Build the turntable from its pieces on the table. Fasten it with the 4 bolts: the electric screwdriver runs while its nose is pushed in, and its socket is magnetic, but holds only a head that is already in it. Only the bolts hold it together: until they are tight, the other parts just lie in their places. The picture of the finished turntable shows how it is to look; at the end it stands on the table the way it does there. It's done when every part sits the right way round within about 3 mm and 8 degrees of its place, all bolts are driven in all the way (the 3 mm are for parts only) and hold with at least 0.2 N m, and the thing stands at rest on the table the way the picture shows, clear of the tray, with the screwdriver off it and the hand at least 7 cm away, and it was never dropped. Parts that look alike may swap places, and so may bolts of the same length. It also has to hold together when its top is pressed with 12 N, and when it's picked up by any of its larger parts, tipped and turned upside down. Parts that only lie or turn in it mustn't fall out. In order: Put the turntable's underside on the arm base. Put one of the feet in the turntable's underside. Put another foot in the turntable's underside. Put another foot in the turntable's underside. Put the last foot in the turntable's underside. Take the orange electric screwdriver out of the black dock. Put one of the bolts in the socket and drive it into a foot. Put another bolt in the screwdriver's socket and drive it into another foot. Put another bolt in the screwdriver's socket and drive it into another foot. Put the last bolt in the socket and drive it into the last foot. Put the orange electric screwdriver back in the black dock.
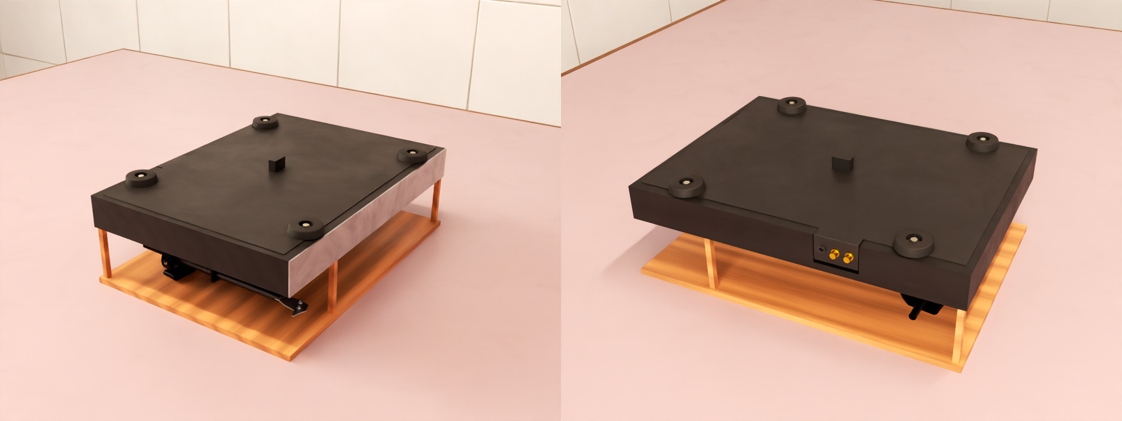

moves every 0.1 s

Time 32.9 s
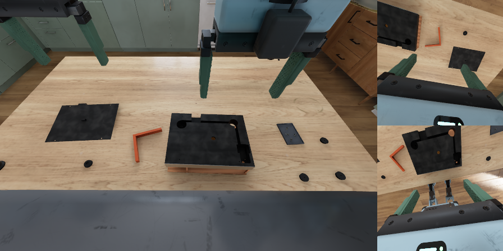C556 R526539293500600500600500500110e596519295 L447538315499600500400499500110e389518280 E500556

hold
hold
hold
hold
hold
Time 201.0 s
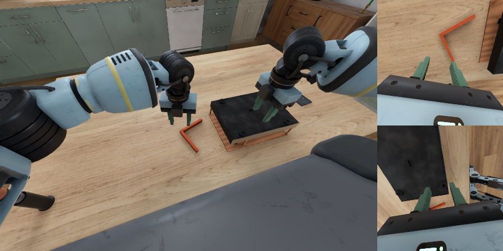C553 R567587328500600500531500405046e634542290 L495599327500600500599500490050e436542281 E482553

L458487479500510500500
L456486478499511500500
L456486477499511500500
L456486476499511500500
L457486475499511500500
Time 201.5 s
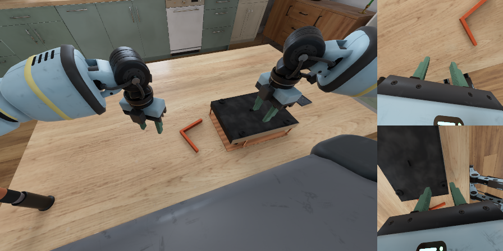C553 R567587328500600500531500405046e634542290 L472592314500600500595500470050e410538273 E482553

L457485476500511500500
L457486476500511500500
L456487476499511500500
L456488477499511501500
L457487478499510501500e469492466
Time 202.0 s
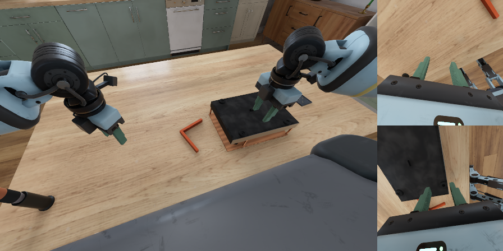C553 R567587328500600500531500405046e634542290 L448585302500600500587501451050e389535257 E482553

L458487478499510500500
L458488478500511500500
L458489477499511500500
L458485477500511500500
L458485477500511500500
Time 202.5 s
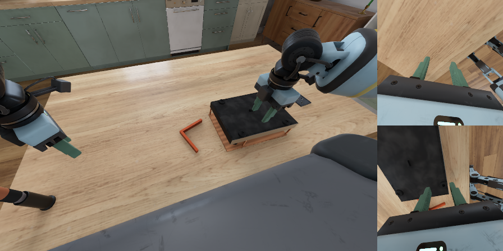C553 R567588328500600500531500405046e634542290 L425578290500600501576500435050e374534236 E482553

L457485476499511501500
L456486476499510501500
L457486477500510500500
L457485478500511500500
L456484477500511500500
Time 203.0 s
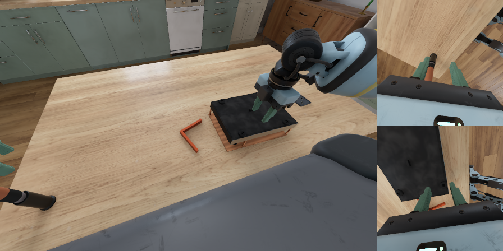C553 R567588328500600500531500405046e634542290 L402570278499600500561501421050e367534214 E482553

L457486477499511500500
L458486478499510501500
L464489481500509501500
L472492485500507500500
L484496491
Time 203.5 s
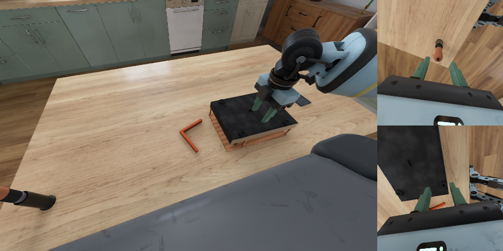C553 R567588328500600500531500405046e634542290 L383564268499600500548500412050e365535197 E482553

hold
L499500500
hold
hold
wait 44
L500501500
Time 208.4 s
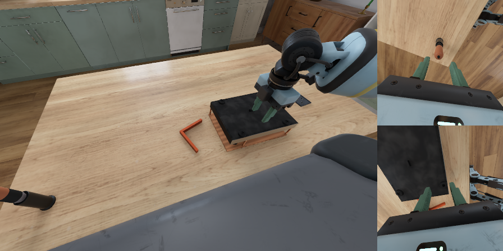C553 R567588328500600500531500405046e634542290 L382564267499600500548500412050e365535196 E482553

L498508500
L496518499
L495529499500501499500
L495536499
L497539499
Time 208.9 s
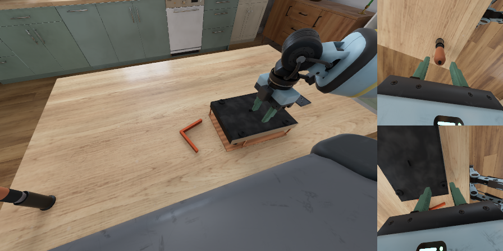C553 R567588328500600500531500405046e634542290 L380578267500600500547500412050e365537193 E482553

L500538499
L501532500
L501524501
L500516501
L500511501
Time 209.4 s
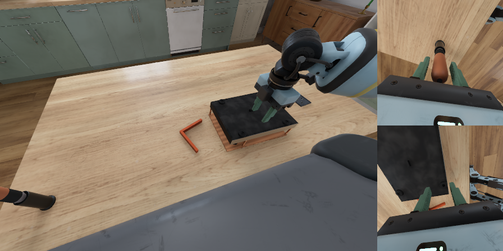C553 R567588328500600500531500405046e634542290 L380592267500600500547500412050e365540191 E482553

L500505500
hold
L500500500
L500500500500500500460
L500500500500500500460
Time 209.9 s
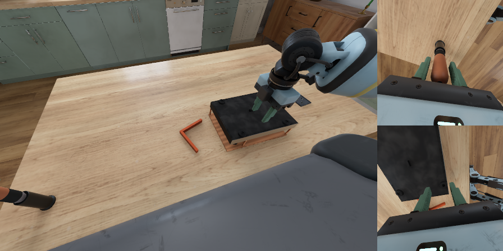C553 R567588328500600500531500405046e634542290 L380593267500600500547500412039e365540191 E482553

L500500500500500500460
L500500500500500500468
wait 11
L500498500
L500494499
L500489499
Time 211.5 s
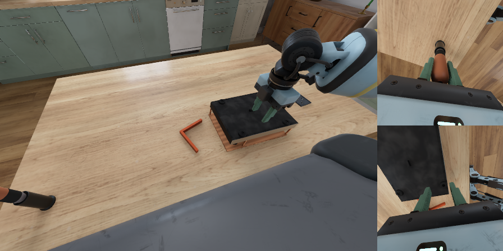C553 R567588328500600500531500405046e634542290 L380592267500600500547500412032e366540191 E482553

L501484500
L501478501
L500469501
L499461501
L499457501
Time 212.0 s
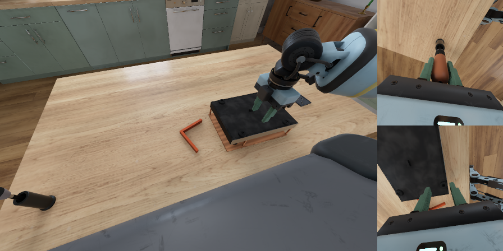C553 R567588328500600500531500405046e634542290 L380578267500600500547500412032e365538193 E482553

L500455500
L500456499
L501462499
L501471499
L501481500
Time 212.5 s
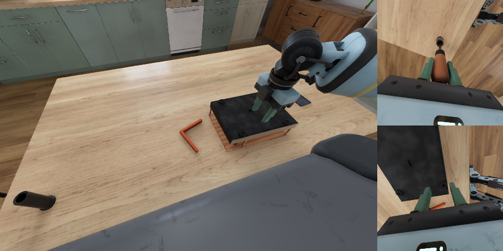C553 R567588328500600500531500405046e634542290 L380557267500600500547500412032e365535198 E482553

L500491500
L500497500
hold
hold
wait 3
B500498500
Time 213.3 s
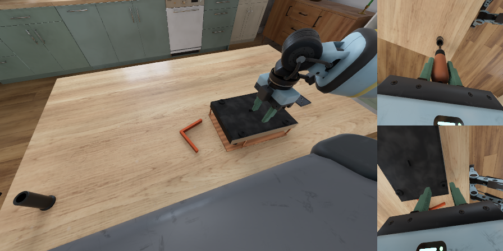C553 R567588328500600500531500405046e634542290 L380555267500600500547500412032e365534199 E482553

B500495500
B501492500
B501489500
B502486500
B502484500
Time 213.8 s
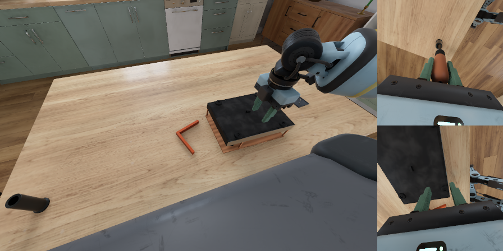C553 R567588328500600500531500405046e633542290 L380555267500600500547500412032e365534199 E482553

B502481500
B502478500
B502476500
B503474500
B503471500
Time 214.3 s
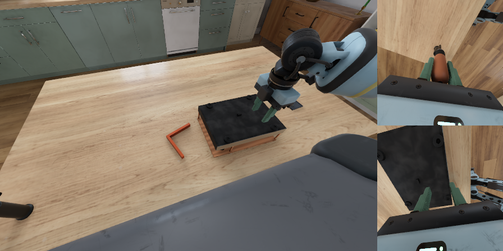C553 R567588328500600500531500405046e633542289 L380555267500600500547500412032e364534198 E482553

B503469500
B503468500
B504466500
B504464500
B504463499
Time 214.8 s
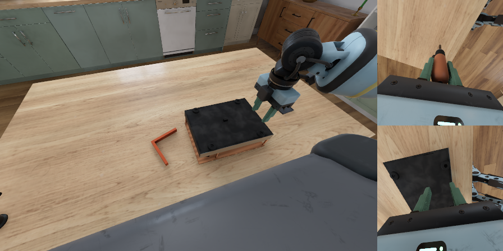C553 R567588328500600500531500405046e632542289 L380555267500600500547500412032e364534198 E482553

B504462499
B504461500
B504461500
B504461500
B504460500
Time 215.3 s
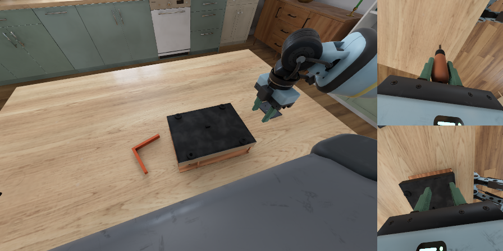C553 R567588328500600500531500405046e632542289 L380555267500600500547500412032e363534198 E482553

B504460500
B504460500
B504461500
B504462500
B504463500
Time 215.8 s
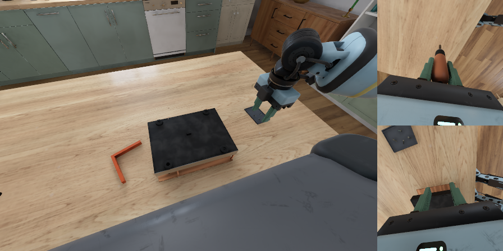C553 R567588328500600500531500405046e632542289 L380555267500600500547500412032e363534198 E482553

B503464500
B503465500
B503467500
B503469500
B503470499
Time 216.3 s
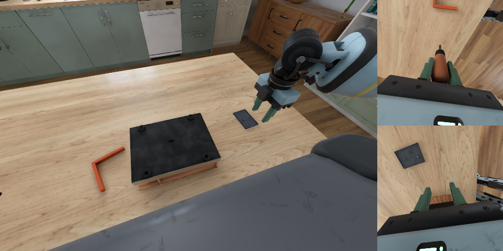C553 R567588328500600500531500405046e632542289 L380555267500600500547500412032e364534198 E482553

B503472499
B503475500
B503478500
B502480500
B502482500
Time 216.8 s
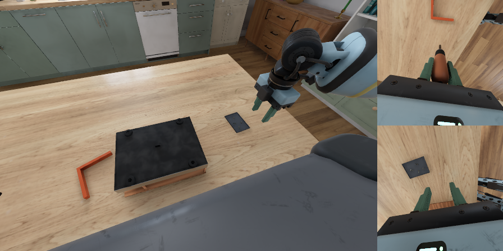C553 R567588328500600500531500405046e633542289 L380555267500600500547500412032e364534198 E482553

B501485500
B501488500
B501491500
B501494500
hold
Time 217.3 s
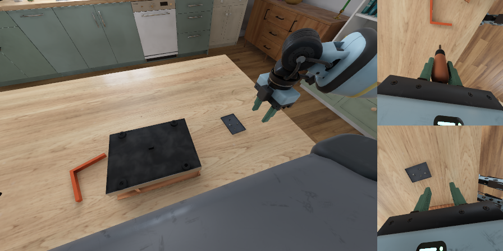C553 R567588328500600500531500405046e634542290 L380555267500600500547500412032e365534199 E482553

hold
hold
hold
hold
hold
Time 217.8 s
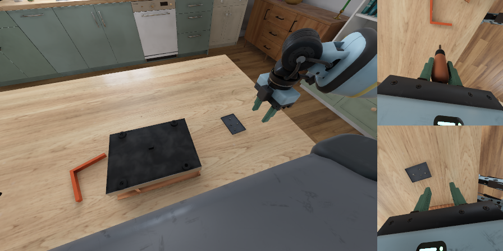C553 R567588328500600500531500405046e634542290 L380555267500600500547500412032e365534199 E482553

hold
hold
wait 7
R500500500500500500514
R500503504 L508498502500500499500
R499509511 L519497505501500497500
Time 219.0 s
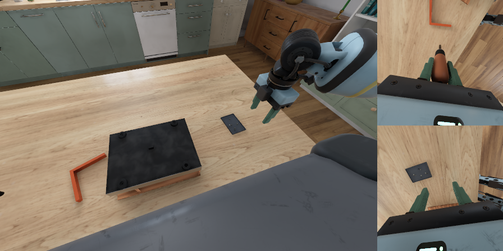C553 R567589330500600500531500405060e634542290 L383555267501600500547500412032e365534200 E482553

R499516519 L533496510502500495500
R499521526 L545495514502500493500
R499525531 L552494515502500492500
R500526534 L554495514503500492500
R500526534 L554495513503500492500e504495524
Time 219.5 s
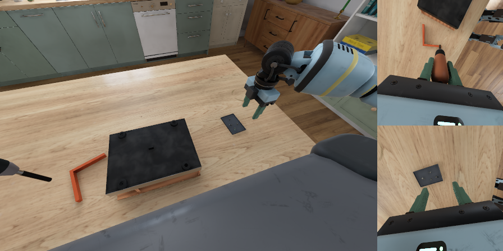C553 R567602345500600499531499405060e628547296 L408553274514599505547498412032e366534210 E482553

R500526534 L554494513503500491500
R499523530 L554493514503500491500
R499520523 L553495515502500491500e508496531
R499510515 L553493516503500492500
L553493515503500492500
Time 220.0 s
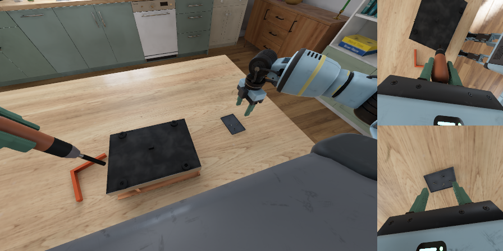C553 R566612357500600500531499405060e620551302 L437551282529595509546495411032e370532226 E482553

L554492514503500491500
L553493515503500491500e515496532
L545494514503500492500
L535495511502500494500
L522497506
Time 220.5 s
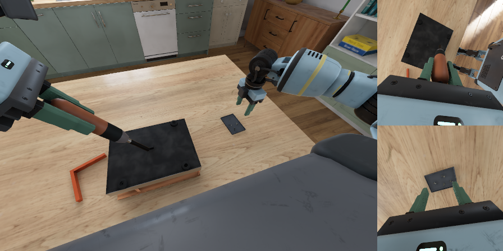C553 R566611357500600500531500405060e620551302 L460548289541590513545492411032e378530242 E482553

L509499502501499498500
hold
hold
hold
hold
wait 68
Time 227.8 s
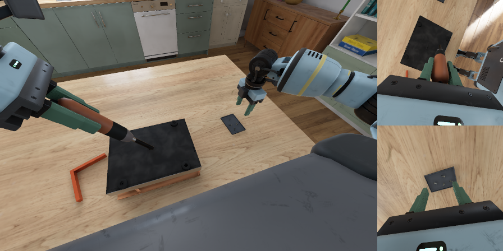C553 R566611357500600500531500405060e620551302 L461548289542590514546492411032e379530244 E482553

R499501500500504500497
R498503500500512500500
R497504500500523500500
R496506501500534500497
R494508501500542500500
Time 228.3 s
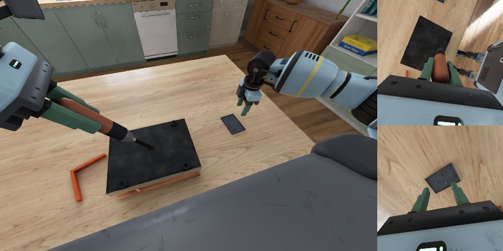C553 R565613358500600500499500400054e619552303 L461548289542590514546492411032e379530244 E482553

R494509501500545500497
R494508502500546500500e496502504
R494508501500546500497 Le500498500
R494508501500546500500
R493508501500547500497
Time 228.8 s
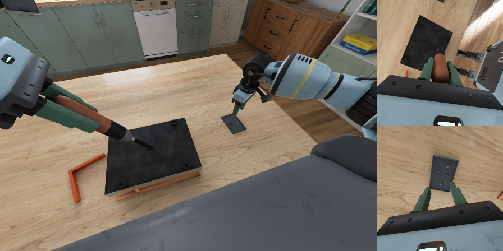C553 R562616357500600500424500435048e617553304 L462546288542590514546492411032e379528243 E482553

R493508501500547500500e493503502
R493509501500546500497
R493509502501546500500
R495512501500545499497
R495511502500539500500
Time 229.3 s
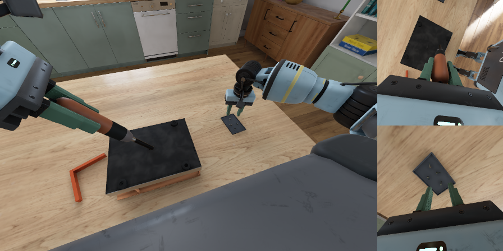C553 R558622359501600500401501516039e613558306 L461547289542590514546492411032e379528243 E482553

R498516501500524500497
R500517500500511500500
R500511499500504500497
hold
R500500500500499500497
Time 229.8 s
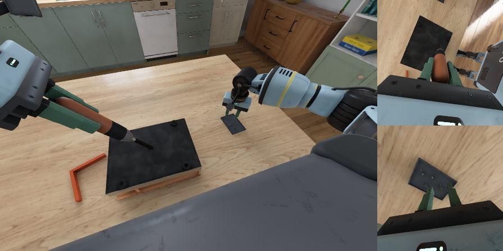C553 R558628359500600500408500539033e612561306 L461547289542590514546492411032e378528243 E482553

hold
R500499500500500500497
hold
R500500500500500500497
hold
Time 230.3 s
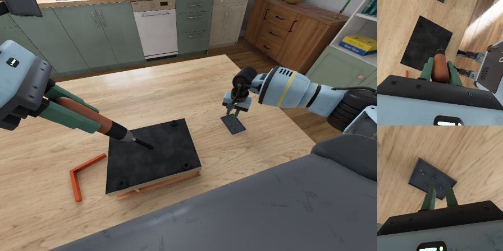C553 R558628359500600500408500538024e612561306 L462547289542590514546493411032e379528243 E482553

R500500500500500500497
hold
R500500499500500500497
hold
R500500500500500500497
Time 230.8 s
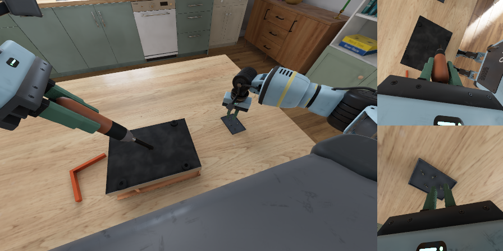C553 R558628359500600500408501538018e612561306 L462547289542590514546492411032e379528243 E482553

hold
R500500500500500500497
hold
hold
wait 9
R500504500
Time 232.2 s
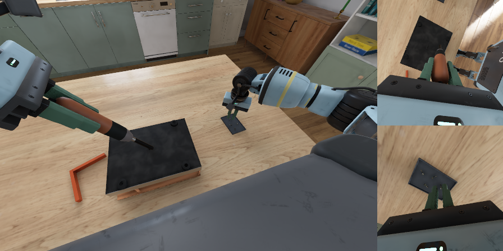C553 R558628359500600500408500538012e612561306 L461547289542590514546492411032e379528243 E482553

R500508500
R500511500
R500511500
R500508500
R501504500
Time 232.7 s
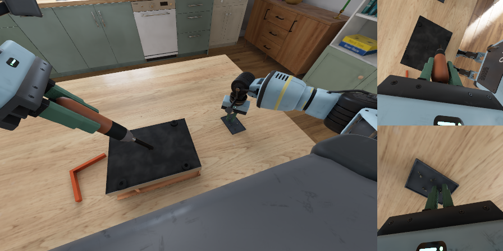C553 R558633359500600499408501538012e611563306 L461547289542590514546492411032e379528243 E482553

hold
R500501500
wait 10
R500501500
R501502501
R501502501
